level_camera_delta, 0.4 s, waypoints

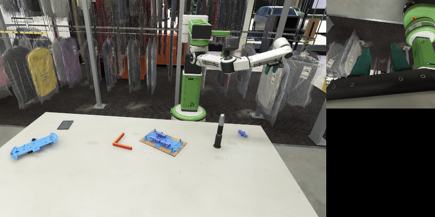R 772 414 1393, 13 89 44, -97 21 -12, 46. Base. Camera 810, 1 46 89, 100 -2 0

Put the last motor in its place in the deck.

R484614464470524537500 B500500500
